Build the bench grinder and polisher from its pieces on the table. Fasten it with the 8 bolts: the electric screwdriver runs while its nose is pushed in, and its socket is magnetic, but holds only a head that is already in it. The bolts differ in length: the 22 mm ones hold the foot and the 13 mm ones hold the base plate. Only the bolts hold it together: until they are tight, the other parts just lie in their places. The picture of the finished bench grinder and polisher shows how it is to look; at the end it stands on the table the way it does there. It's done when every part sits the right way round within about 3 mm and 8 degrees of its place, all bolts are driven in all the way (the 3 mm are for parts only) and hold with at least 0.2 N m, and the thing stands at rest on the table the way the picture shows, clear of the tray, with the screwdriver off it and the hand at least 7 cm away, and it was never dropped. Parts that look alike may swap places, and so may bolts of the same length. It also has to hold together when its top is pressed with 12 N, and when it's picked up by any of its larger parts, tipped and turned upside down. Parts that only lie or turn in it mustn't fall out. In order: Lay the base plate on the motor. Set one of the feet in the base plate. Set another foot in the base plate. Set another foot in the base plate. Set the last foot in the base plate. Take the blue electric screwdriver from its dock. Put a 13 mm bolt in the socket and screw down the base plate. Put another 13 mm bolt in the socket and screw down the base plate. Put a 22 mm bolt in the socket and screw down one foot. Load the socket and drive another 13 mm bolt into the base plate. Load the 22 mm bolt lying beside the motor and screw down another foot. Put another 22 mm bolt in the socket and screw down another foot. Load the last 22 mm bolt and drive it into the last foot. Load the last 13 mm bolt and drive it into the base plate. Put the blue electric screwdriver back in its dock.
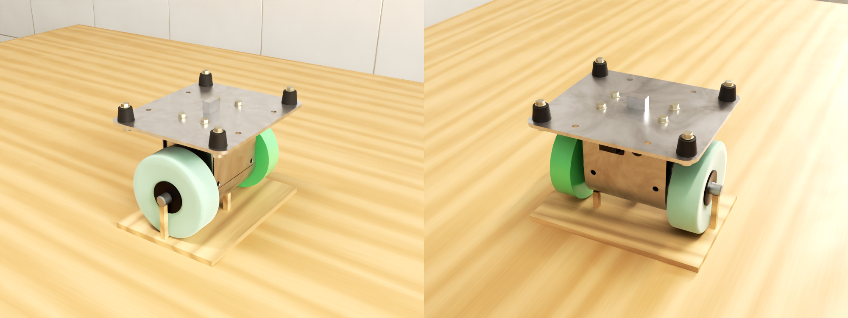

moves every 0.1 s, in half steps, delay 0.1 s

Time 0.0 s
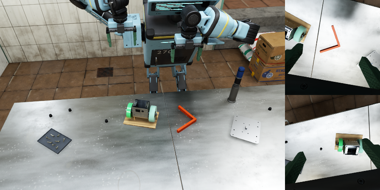C543 R471650495500600500600500507110e417608549 L545658471500600502600500506110e615633487

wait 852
L506506496500494500500
L515514492500486500500e520494505
L526522488500476500500e534488512
L536526484500468500460e541486515
L540530482500464500460
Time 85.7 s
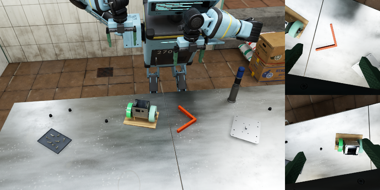C543 R471650495500600500600500507110e417608549 L549662469500600502598500519110e619631489

L541530480500464500460
L542534478500462500460
L542534478500462500460
L542534478499462502462
L543532481500462500500e538510509
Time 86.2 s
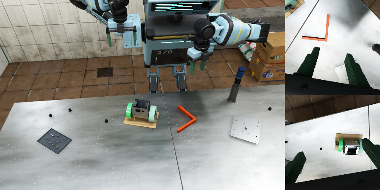C543 R471650495500600500600500507110e417608549 L561671463499600501583500555036e631635491

L543532481500462500500
L542532478500462500500
L542536478500462500500
L541534480500462500500
L543534481498464499500
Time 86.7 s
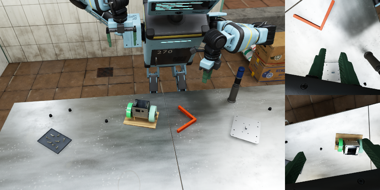C543 R471650495500600500600500507110e417608549 L573680457499600501559500581026e640639493

L543532481498464499500
L541534480500462500500
L541534480500462500500
L542534478500462500500e525510512
L544532479500462500500
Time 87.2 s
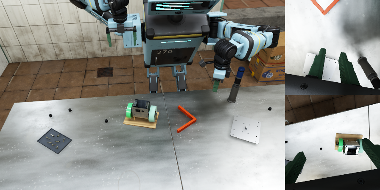C543 R471650495500600500600500507110e417608549 L583689452499600501530500595026e646643495

L544532479500462500500
L544534479500462500500
L542534478498462499500
L541534480498462499500
L541534480500462500500
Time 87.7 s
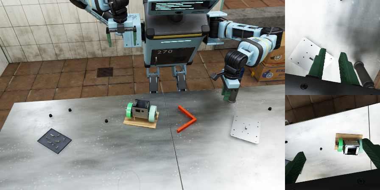C543 R471650495500600500600500507110e417608549 L594698447499600500495500600026e652647498

L541534480500462500500
L541532480500462500500
L542532478500462500500
L542534478500462500500
L541536480498464499500e512510508
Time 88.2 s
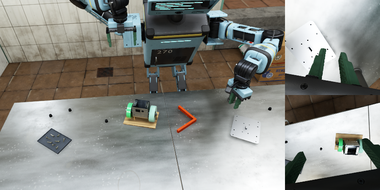C543 R471650495500600500600500507110e417608549 L605707441499600501460499592026e656652500

L543536481498464499500
L541534480500462500500
L538538481500462500500
L536538482498462499500
L536540482498462499500
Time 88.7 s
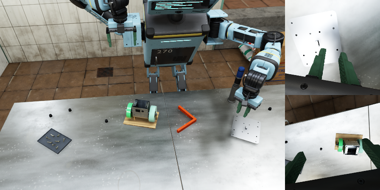C543 R471650495500600500600500507110e417607549 L616717436499600500431499572026e658655501

L535544483499462502500
L531544486499464502500
L525542490500466500500
L516536494500476500500
L508530497500486500500
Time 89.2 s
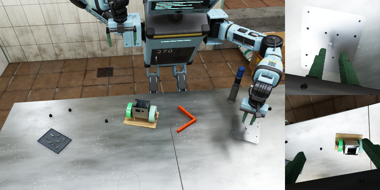C543 R471650495500600500600500507110e417607549 L624729432499600500410499544026e659662501

L504516497
hold
hold
L499500502
hold
L500500500
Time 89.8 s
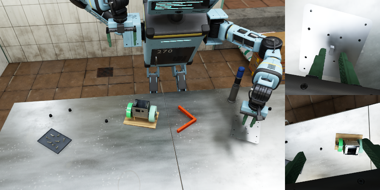C543 R471650495500600500600500507110e417607549 L625731432499600500409499542026e658663501

hold
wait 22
L500504500
L502518501
L504530502
L504530502
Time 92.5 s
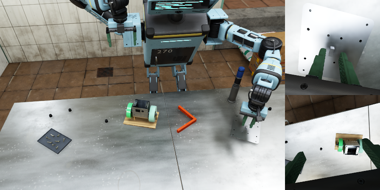C543 R471650495500600500600500507110e417607549 L625734432499600500409499542026e658665501

L503524499
hold
L500504500
L500500500498500499474
hold
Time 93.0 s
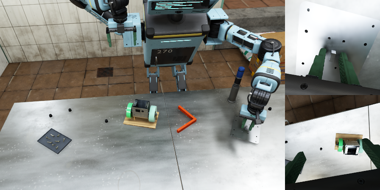C543 R471650495500600500600500507110e417607549 L625737432499600500409499542026e658666501

hold
hold
hold
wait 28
L500490500
L498470499
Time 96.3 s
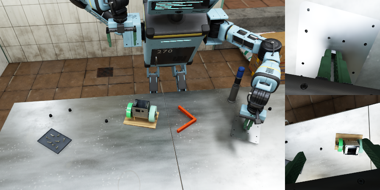C543 R471650495500600500600500507110e417607549 L625737432499600499409500542007e658666501

L498444499
L500424500
L502424501
L502440501
L499464502
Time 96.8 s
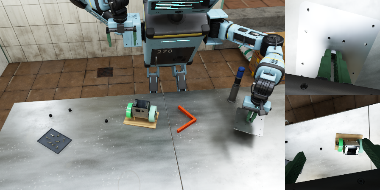C543 R471650495500600500600500507110e417607549 L626722432499600499409500542007e659660502

hold
hold
hold
hold
L500498500
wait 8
B499497500
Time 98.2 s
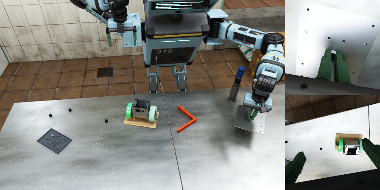C543 R471650495500600500600500507110e417607549 L625719432499600499409500542007e660658502

B498493500
B497488500
B496483500
B495479500
B495475500
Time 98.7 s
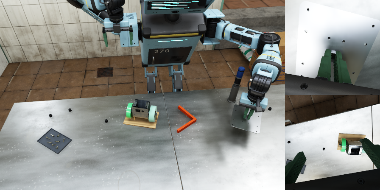C543 R464650496500600500600500507110e410607550 L618719433499600500409499542007e652658503

B494471500
B493468501
B492466501
B491465500
B491463500
